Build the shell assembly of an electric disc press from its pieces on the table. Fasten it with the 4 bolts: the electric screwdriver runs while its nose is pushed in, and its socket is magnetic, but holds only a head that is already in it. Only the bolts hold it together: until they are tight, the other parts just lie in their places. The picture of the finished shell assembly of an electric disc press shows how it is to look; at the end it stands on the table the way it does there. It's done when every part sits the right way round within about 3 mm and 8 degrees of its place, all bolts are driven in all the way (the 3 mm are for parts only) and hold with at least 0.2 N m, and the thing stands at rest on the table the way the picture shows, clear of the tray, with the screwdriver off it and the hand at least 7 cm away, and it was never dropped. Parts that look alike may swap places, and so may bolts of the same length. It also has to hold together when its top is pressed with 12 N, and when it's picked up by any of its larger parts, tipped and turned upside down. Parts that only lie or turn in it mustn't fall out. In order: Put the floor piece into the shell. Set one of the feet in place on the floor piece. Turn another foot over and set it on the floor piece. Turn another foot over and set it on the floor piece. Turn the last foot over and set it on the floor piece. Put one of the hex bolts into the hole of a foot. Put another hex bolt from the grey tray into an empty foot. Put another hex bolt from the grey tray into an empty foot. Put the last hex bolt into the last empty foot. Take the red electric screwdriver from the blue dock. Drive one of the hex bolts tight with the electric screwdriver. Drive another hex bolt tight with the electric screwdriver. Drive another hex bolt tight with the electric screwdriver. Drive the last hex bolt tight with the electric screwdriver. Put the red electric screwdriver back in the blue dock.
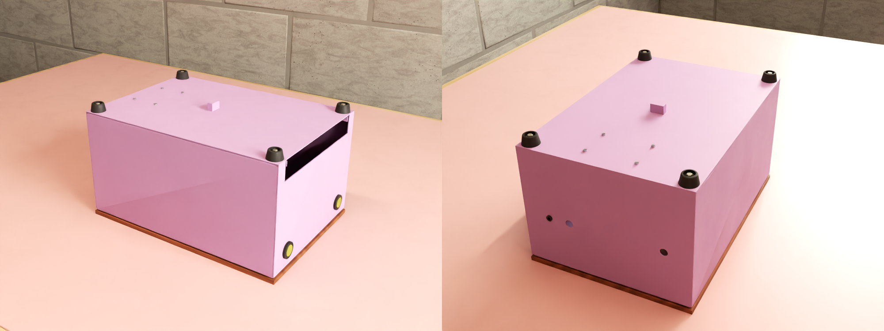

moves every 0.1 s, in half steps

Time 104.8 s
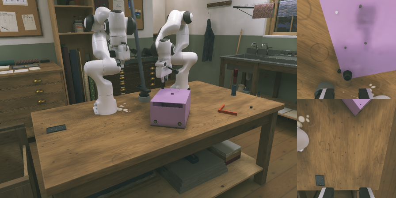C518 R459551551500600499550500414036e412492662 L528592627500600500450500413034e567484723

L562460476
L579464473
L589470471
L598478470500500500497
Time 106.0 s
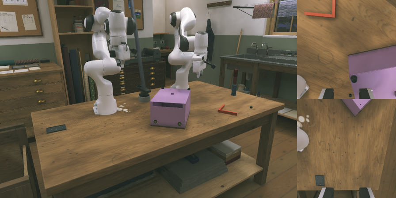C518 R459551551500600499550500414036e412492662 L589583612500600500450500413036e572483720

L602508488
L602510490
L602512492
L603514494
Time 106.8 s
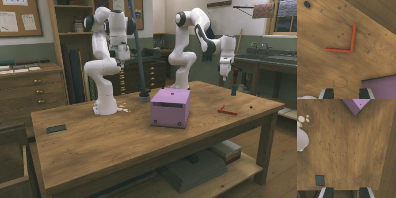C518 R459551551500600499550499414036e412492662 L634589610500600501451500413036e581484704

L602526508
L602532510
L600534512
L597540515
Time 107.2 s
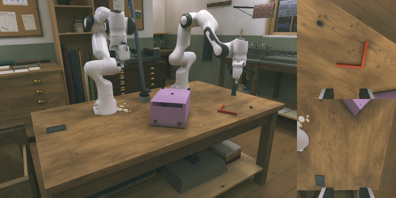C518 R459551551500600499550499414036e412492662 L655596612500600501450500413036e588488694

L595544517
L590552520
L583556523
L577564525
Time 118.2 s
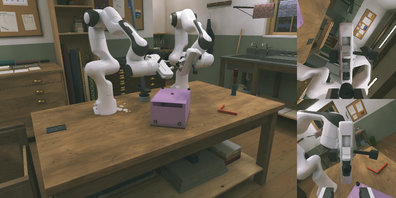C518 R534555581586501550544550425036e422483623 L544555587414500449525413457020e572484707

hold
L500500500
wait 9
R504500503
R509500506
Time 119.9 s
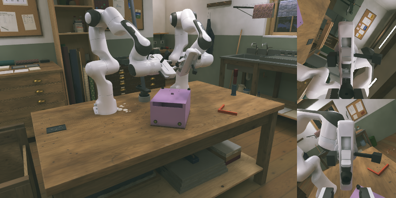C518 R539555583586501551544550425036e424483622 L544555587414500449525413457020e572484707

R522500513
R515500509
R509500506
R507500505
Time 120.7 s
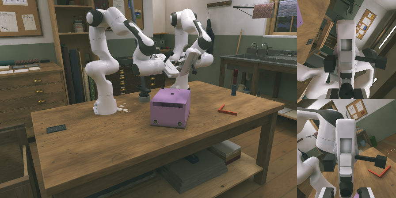C518 R543555586586501550544550425036e426483622 L544555587414500449525413457020e572484707

hold
R500500500
R500498500500500500496
hold
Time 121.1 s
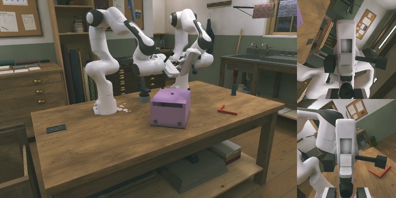C518 R543555586586501551544550425028e426483622 L544555587414500449525413457020e572484707

R500500500500500500496
hold
R500500500500500500496
hold
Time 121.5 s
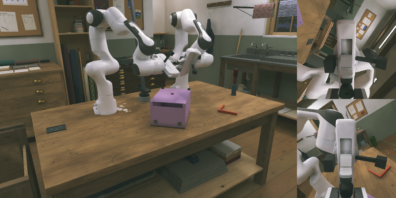C518 R543555586586501551544550425020e426483622 L544555587414500449525413457020e572484707

R500500500500500500496
hold
R500500500500500500496
hold
R500500500500500500496
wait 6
L500500500500502500516
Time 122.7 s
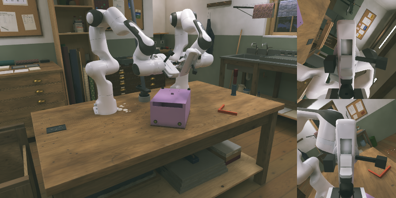C518 R543555586586501550544550425018e426483622 L544555587414500449525413457020e572484707

hold
L500500500500500500500
hold
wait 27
R498500498 L502500500
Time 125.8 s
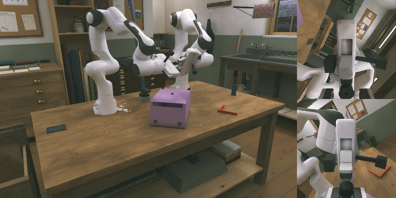C518 R543555586586501551544550425018e426483622 L544555587414500450525413457036e572484707

R495502493 L505500503
R493502486499500504500 L513500509
R491506476496500509500 L524500515
R490508467491500516500 L537500520
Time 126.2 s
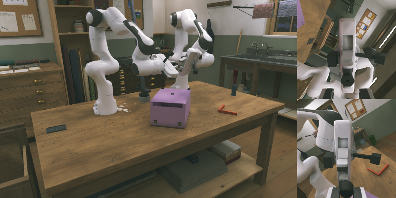C518 R542556583586504550542550424018e426483622 L546556588414500449525413457036e572483708

R490514457485500526500 L551498529
R491516451479500535500 L560498536501500496500
R492520449475500542500 L567498542502500488500
R491524453473500546500 L568500546504502480500
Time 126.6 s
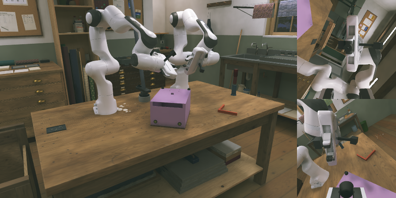C518 R540559575583526549533549419018e425483621 L557555595414502449523413457036e572483714

R486528456470500547500 L570500550506504469500
R480530459470500547500 L567500552510504459500
R469532463470500549500 L567498552512506451500
R460536468472500549500 L571498555513506445500
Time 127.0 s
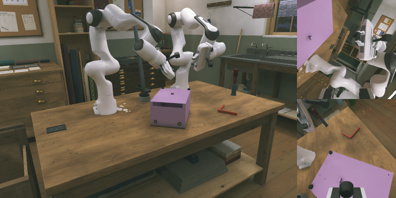C518 R536565565568561540517540410018e426483622 L571556606416526451501412452036e567484725

R452540476472500549500 L572496557514508442500
R445546481470500549500 L574494559514510442500
R437550488470500549500 L573494561515512444500
R432554495472500548500 L573494561517514444500
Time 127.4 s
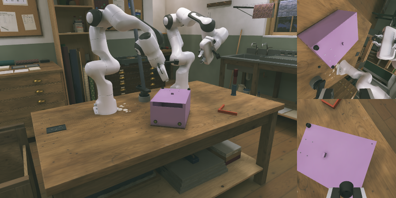C518 R524575560537590522505522402018e425483624 L589555620435565462460427444036e558486734

R429560498473500546500 L572492561519514445500
R432566503475498544500 L570492559519516445500
R440572506480498537500 L568492556521516445500e460512504
R448574506484500527500 L563494553523518447500
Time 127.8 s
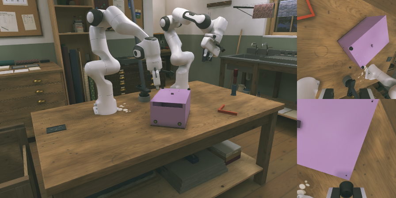C518 R510588560509599505501505400018e425483626 L604553633463590478431457442036e551489738

R460566506490500518500 L555492550524518450500
R474554507494500511500 L551492543521516455500
R485538505 L542494535518512463500
R491526502 L531496527516510473500
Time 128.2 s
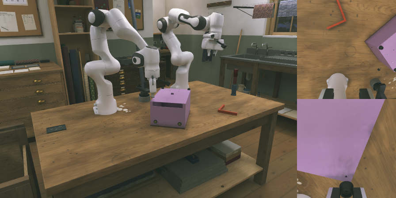C518 R504600561500600500500500400018e428484624 L615552642491599495416490447036e545491738

L521496516510506482500
L513498509506504489500
L507498505
hold
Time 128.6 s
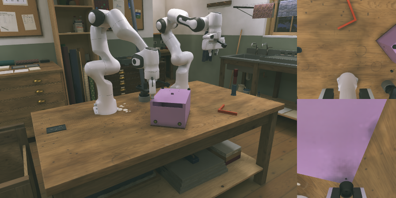C518 R504601561500600500500500400018e428484623 L618552645500600500414500449036e543492738

L500500500
hold
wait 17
R500502500
R500508500
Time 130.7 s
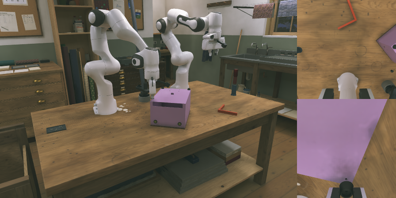C518 R504601561500600500500500400018e428484623 L618552645500600500414500449036e543492738

R500512500
R500514500
R500512500
R500510500
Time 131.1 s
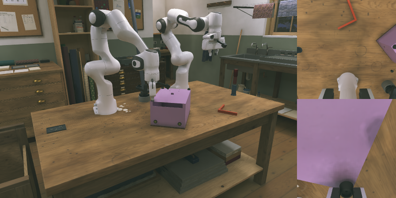C518 R504604561500600500501500400018e430484621 L618552645500600500414500449036e543492738

R500506500
hold
hold
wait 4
R500500500500500500516
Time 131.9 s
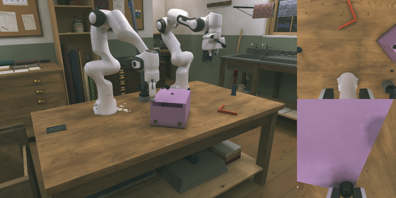C518 R504605561500600500501500400018e430484620 L618552645500600500414500449036e543492738

hold
hold
hold
hold
R500496500
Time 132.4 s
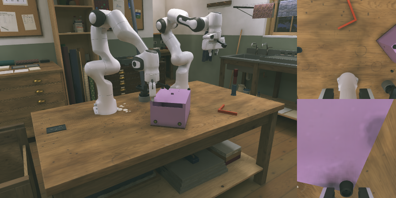C518 R504605561500600500501500400034e430484620 L618552645500600500414500449036e543492738

R500490500
R500476500
R500466502
R500466500
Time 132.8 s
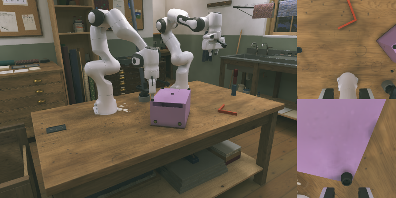C518 R503600561500600500500500400034e428484624 L618552645500600500414500449036e543492738

R500476500
R500486500
hold
hold
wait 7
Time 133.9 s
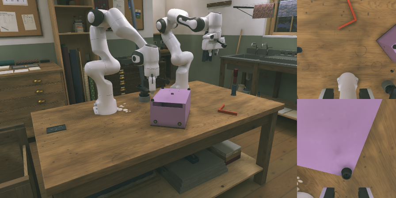C518 R503597561500600500500500400034e426483626 L618552645500600500414500449036e543492738

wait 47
R502496500
R504488501
R513474505500498500500
R523460507500496500505
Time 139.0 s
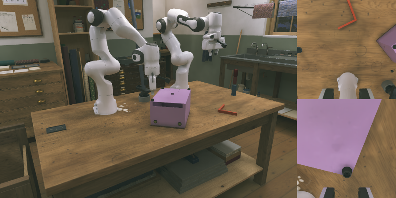C518 R505594561500600500501500400034e426483627 L618552645500600500414500449036e543492738

R536446515500490500500
R548438524500484500500e498500520
R561438532500476500497
R568446540500468500500
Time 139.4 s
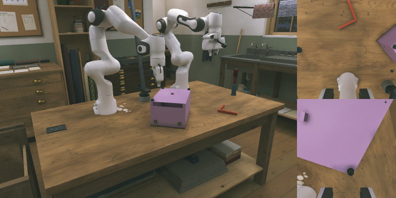C518 R515582566500600499512499401039e425483630 L618552645500600500414500449036e543492738

R571456551500460500500
R570464557500458500500
R566474568500456500500
R558482579500454500500
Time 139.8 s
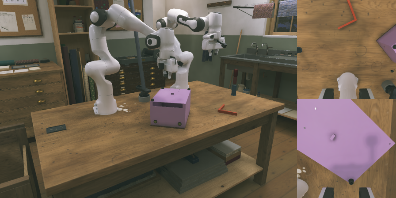C518 R529574578500600499542499409036e428484629 L618552645500600500414501449036e543492738

R548490587500454500500
R535498592502454500500
R517508597502454500500
R503514598500456500500
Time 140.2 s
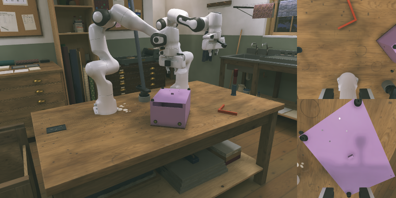C518 R537573598500600499571500429036e428484631 L618552645500600500414501449036e543492738

R489522596500460500500
R477528593500462498500
R466536587500464498500
R459542584500464500500
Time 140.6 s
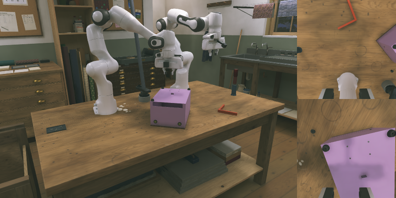C518 R533579618501600499588499453036e422484637 L618552645500600500414500449036e543492738

R454548577502466500500
R451554574502468500500
R448560569500468500500
R446568565500468500500
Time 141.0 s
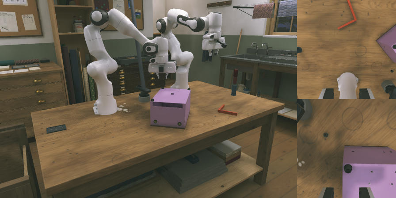C518 R522590634501600499597499477036e417484641 L618552645500600500414500449036e543492738

R450572555502472500500
R453578550502476502500
R457584544500480500500
R462590537500486500500
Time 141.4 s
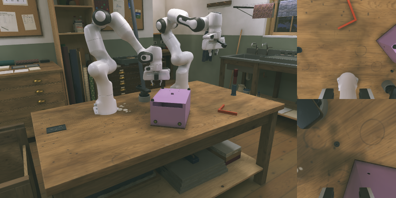C518 R512607645500600499600500496036e420484639 L618552645500600500414500449036e543492738

R470590527500490500500
R476588520
R480582517
R487572512
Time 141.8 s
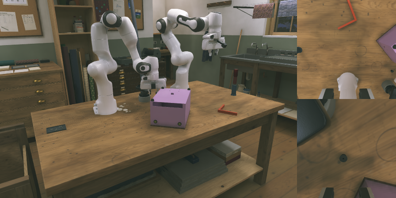C518 R506626650500600499600500501036e438486631 L618551645501600500414501449036e543492738

R493558507
R495542503502500500500
R498526502
R500512500
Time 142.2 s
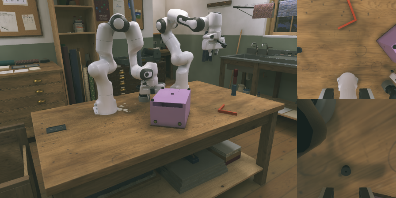C518 R505635652500600499600500501036e451490623 L618552645501600500414501449036e543492738

R500504498
hold
hold
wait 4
R500504500
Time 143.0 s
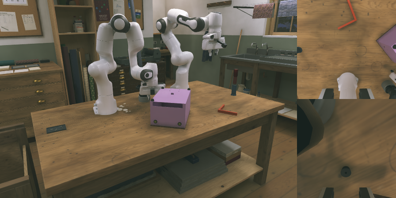C518 R505635651500600500600500501036e452490623 L618552645500600500414500449036e543492738

R500512500
R498522500
R498530498
R498532498
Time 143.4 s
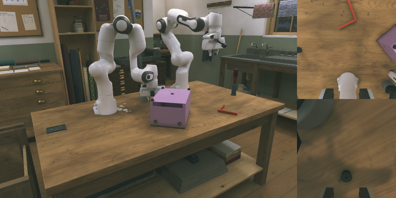C518 R505640651500600500600500501036e457493622 L618552645500600500414501449036e543492738

R498528498
R500522500
R500516500
R500510500
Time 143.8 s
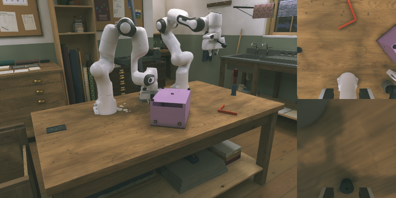C518 R504644651500600500600500501036e463497622 L618552645500600500414501449036e543492738

R500508500
hold
R500502500
hold
hold
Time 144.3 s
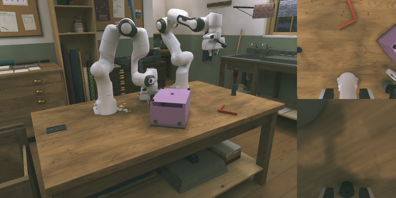C518 R504646651500600500600500501036e464497623 L618552645500600500414500449036e543492738

R500500500500500500496
hold
hold
R500500500500500500496
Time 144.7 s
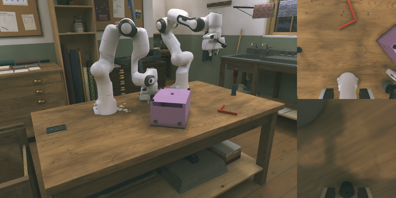C518 R504646651500600500600500501028e464497623 L618552645500600500414500449036e543492738

hold
R500500500500500500496
hold
R500500500500500500496
